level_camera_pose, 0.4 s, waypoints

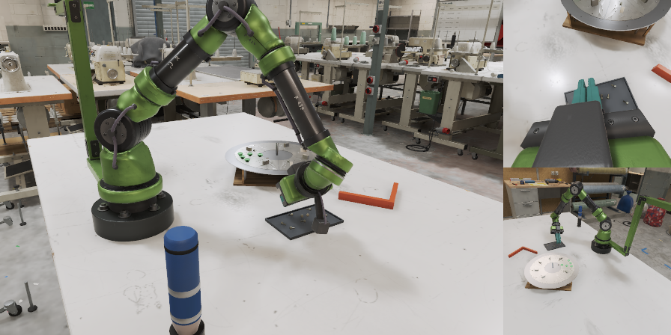R 85 352 739, -23 64 74, 91 -13 39, 6. Camera 401, 0 35 94, 100 -1 0
R521588435477564574591487539006

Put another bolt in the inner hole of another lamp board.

R525585446510567574580450535000
